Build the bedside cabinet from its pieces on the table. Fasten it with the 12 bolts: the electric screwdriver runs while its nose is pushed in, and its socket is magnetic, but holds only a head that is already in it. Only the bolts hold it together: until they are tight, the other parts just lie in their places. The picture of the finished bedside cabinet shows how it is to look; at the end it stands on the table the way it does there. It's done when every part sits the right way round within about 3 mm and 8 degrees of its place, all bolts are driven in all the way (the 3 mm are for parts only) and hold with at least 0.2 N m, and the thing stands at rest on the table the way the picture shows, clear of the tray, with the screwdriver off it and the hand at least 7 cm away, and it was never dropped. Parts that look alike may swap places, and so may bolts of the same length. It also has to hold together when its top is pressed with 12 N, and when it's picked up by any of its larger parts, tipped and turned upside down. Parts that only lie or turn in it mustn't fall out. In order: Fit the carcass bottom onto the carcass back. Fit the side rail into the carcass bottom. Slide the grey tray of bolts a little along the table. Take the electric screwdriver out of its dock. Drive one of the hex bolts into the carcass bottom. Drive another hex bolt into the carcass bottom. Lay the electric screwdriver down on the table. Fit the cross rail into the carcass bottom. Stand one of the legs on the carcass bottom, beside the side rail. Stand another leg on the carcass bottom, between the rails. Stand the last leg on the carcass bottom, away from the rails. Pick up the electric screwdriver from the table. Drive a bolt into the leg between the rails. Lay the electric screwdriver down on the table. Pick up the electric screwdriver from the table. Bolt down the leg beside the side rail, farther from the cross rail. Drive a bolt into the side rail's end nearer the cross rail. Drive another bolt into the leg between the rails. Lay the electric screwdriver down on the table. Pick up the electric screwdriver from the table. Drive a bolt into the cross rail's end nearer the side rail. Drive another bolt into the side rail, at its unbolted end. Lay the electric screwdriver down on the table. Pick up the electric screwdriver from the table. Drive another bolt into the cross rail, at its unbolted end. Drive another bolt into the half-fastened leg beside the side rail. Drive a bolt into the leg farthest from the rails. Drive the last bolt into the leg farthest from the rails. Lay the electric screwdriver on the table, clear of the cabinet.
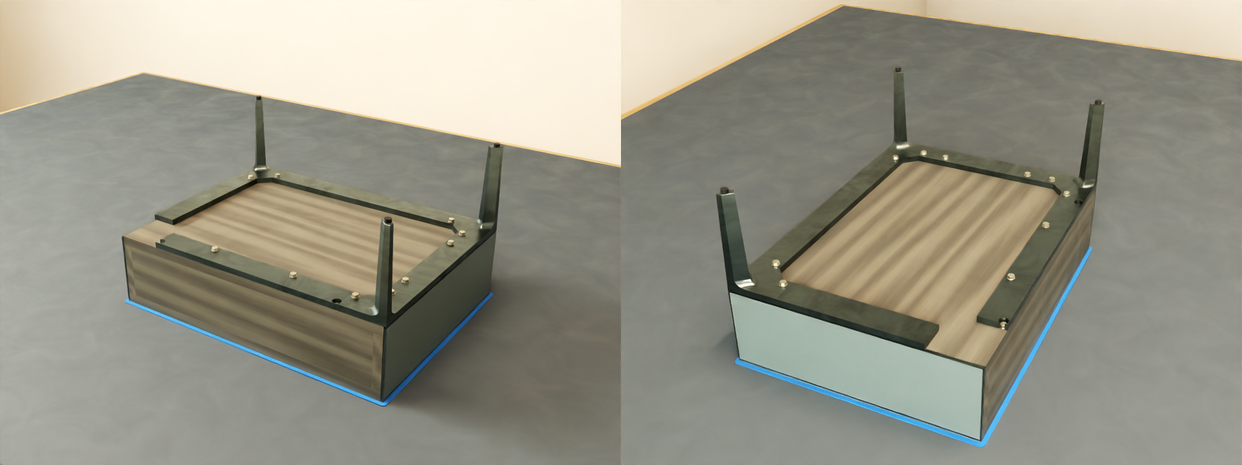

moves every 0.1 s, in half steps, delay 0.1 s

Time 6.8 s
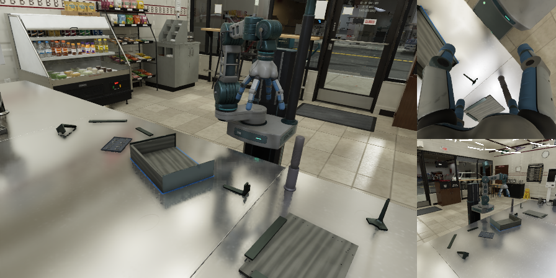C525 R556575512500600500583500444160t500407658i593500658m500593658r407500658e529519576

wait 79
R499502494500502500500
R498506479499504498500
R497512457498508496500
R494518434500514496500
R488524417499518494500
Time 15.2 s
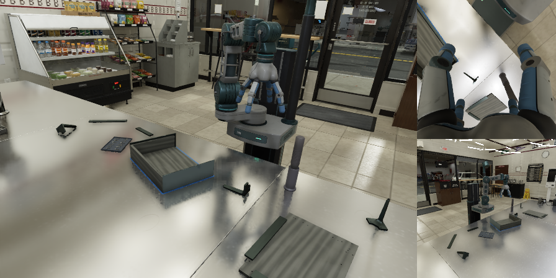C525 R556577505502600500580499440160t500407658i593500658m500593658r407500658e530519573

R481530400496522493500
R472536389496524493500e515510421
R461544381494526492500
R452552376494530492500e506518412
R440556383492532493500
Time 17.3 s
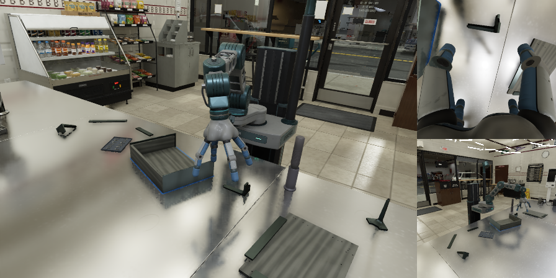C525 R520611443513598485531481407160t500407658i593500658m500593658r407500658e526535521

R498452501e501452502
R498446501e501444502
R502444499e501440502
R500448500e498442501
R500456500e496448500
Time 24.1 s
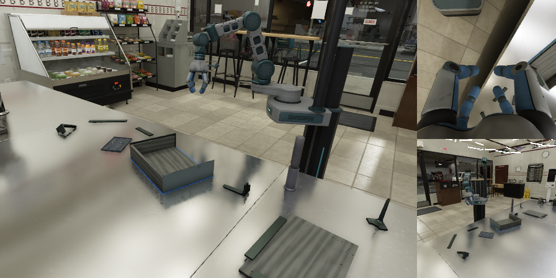C525 R491594617498598482423487438050t500465658i534500657m500534657r466500657e557505645

R505500473500494500500 B500501531
R505500475500496500500 B500501535
R506500477500496500500 B500501540
R509500478500496500500 B500501545
R509500478500494500500 B499501550
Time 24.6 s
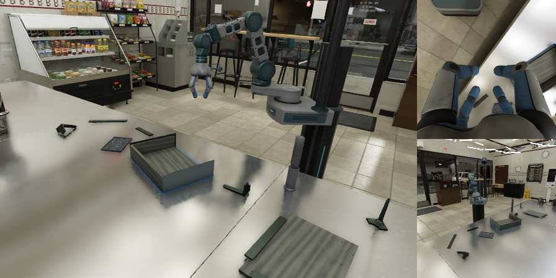C525 R496595593501598482434487426050t500465658i534500657m500534657r466500657e556505632

R509500478 B499501554
R508498480500496500500 B500501558
R509500482500496500500 B500501562
R510500484500496500500 B500501565
R511498486 B499501568
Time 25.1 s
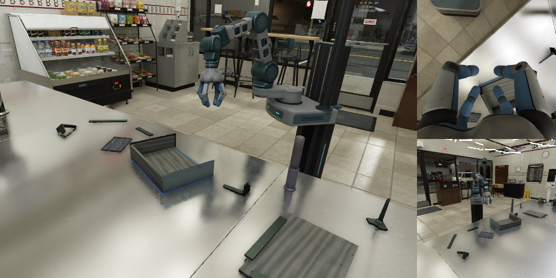C525 R514595555506598483458488410050t500465658i534500657m500534657r466500657e561505608

R509500487500496500500 B499501571
R510500488 B499501575
R510500488498496501500 B500501577
R511500490 B499501579
R508500494500498500500 B499501581
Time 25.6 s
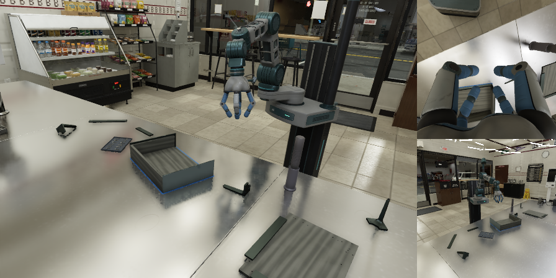C525 R542595524511598485484487402050t500465658i534500657m500534657r466500657e571505590

R509498496 B499501583
R509500496500498500500 B499501584
R507500496 B499501584
R506498499 B499501585
R504500498 B499501586
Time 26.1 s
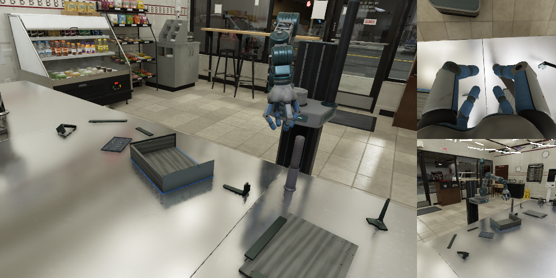C525 R589595498515598490520487403050t500465658i534500657m500534657r466500657e594505568

R502500499 B499501586
B499501584
R498500501 B499501583
R496500502 B499502582
R496498500 B499502581
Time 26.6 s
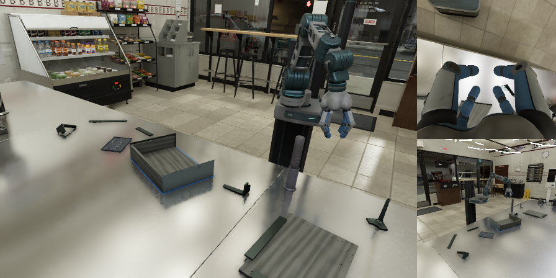C525 R632595490517598495548487413050t500465658i534500657m500534657r466500657e614505559

R494498501 B498502579
R491500500500502500500 B498502576
R490500498 B499502574
R490500498500502500500 B500502572
R489500496500502500500 B499502568
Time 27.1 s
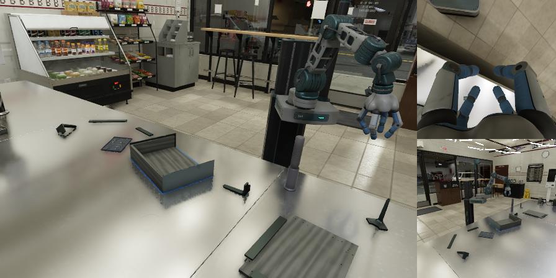C525 R678595495518598501573487432050t500465658i534500657m500534657r466500657e641505556

R485500496500504500500 B499502563
R481500494500504500500 B499502560
R485500492500504500500 B500502557
R485500492 B500502553
R483500493500504500500 B499502547
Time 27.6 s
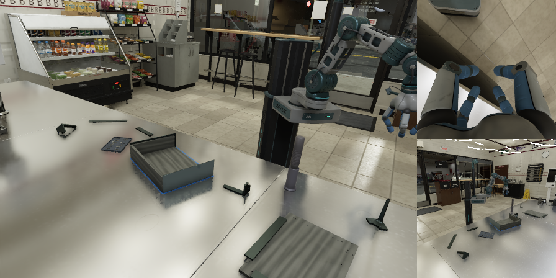C525 R707595507517598504585487449050t500465658i534500657m500534657r466500657e658505559

R479500490500504500500 B499502542
R479498488500504500500 B499502539
R483500488500504500500 B499502534
R481500489500504500500 B499502528
R480500487500504500500 B499502523
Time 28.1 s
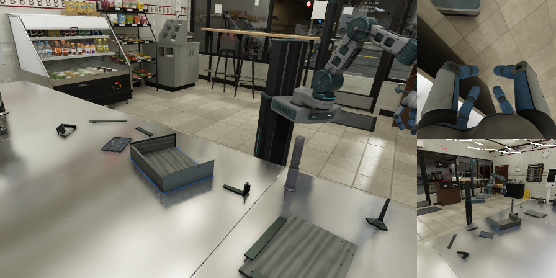C525 R720595515517598506590487458050t500465658i534500657m500534657r466500657e665505561

R479500486500506500500 B499502518
R479500486500506500500 B499502513
R479500484500504500500 B499502507
R479500484500504500500
R479500486500504500500
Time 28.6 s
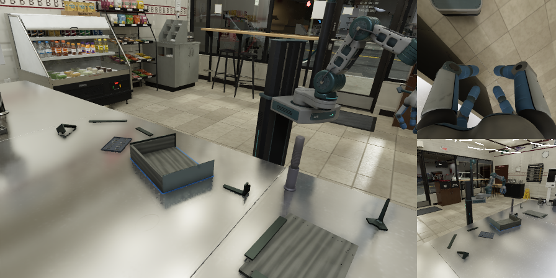C525 R722595516517598506591487459050t500465658i534500657m500534657r466500657e667505562

R487500491500504500500
R494500496
hold
hold
hold
hold
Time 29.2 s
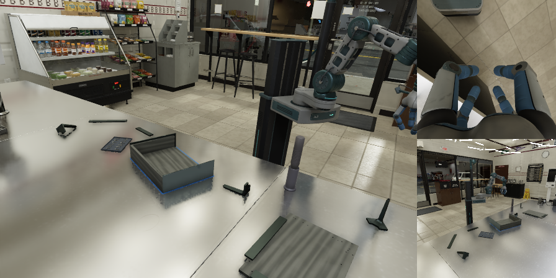C525 R719595514517598506590487457050t500465658i534500657m500534657r466500657e666505562

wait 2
B500500500
B501500499
R496500497 B503500493
R487500491500504500500 B507500484
R472500480500508500500 B512500472
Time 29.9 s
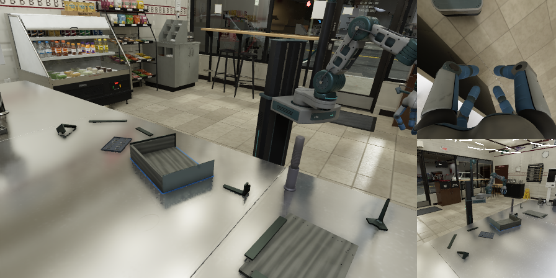C525 R718595512517598506589487457050t500465658i534500657m500534657r466500657e665505560

R460502473500508500500 B518499460
R455500473500510500500 B523499448
R454500476500510500500 B527498439
R456500479500510500500 B531497430
R458500483502508499500 B534497423
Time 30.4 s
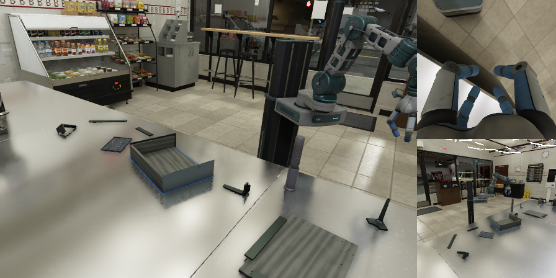C525 R696595489517598502579487440050t500465658i534500657m500534657r466500657e655504548

R462500487502508499500 B537496420
R472500494 B540495417
R478500495500504500500 B542495415
R487502497 B542495416
R496500500 B542495417
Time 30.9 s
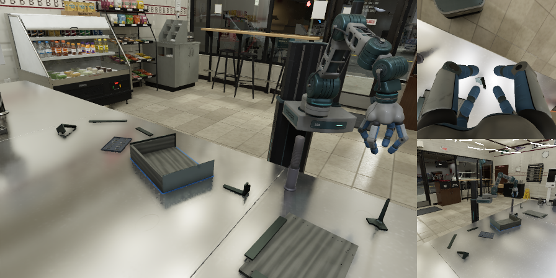C525 R649595458518598497553487416050t500465658i534500657m500534657r466500657e631504527

B542495418
R504500500 B541495422
R511500499500498500500 B540495427
R517498498498496501500 B538495433
R521500494498496501500 B534496439
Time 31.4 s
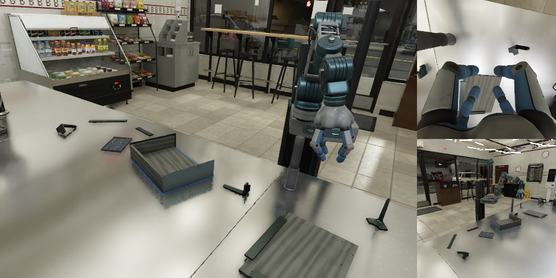C525 R597595440516598491523487404050t500465658i534500657m500534657r466500657e600504510

R526500494500494500500 B530496447
R531498491500494500500 B527497454
R532498488500494500500 B523497462
R533500486500492500500 B518497470
R534500488500492500500 B513498478
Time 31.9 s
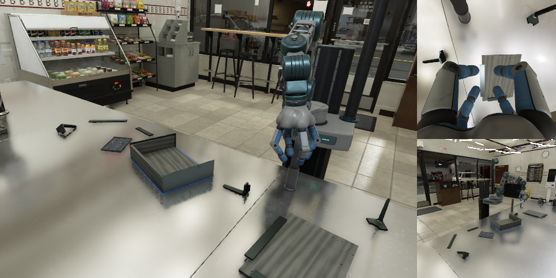C525 R572595435514598489509487401050t500465658i534500657m500534657r466500657e587504505

R536498487500492500500 B508498487
R539498483500492500500
R533498486500494500500
R525500492500496500500
R512500496
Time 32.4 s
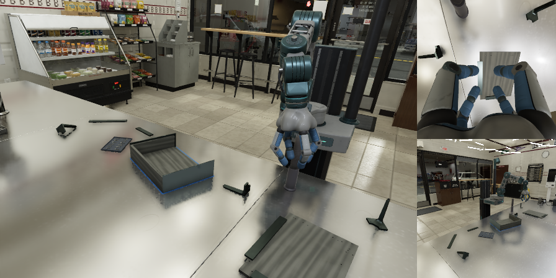C525 R574594430515598489513488402050t500465658i534500657m500534657r466500657e586505500

R502500499500498500500
R500500500
hold
R502500499
R502500499
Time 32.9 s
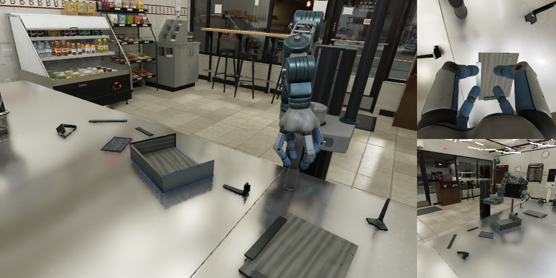C525 R575595430515598490513488402050t500465658i534500657m500534657r466500657e585505500

R504500498
R500500500 B500500500
hold
hold
R497502499
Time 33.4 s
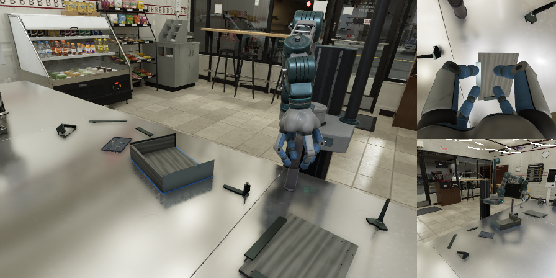C525 R575595430515598489513488402050t500465658i534500657m500534657r466500657e585505500

R495508494
R489518487
R484528481
R478538473500502500500
R471548465
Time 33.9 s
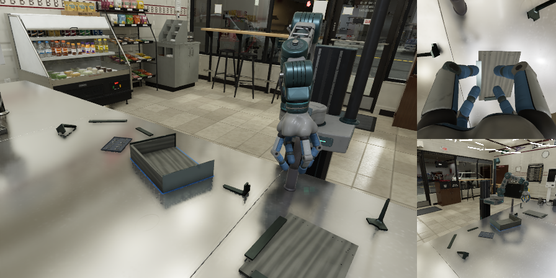C525 R572598427515598490513488402050t500465658i534500657m500534657r466500657e584506496

R464556460500502500500
R461560457498502501500
R462562454498504501500
R463564453
R465564452498502501500
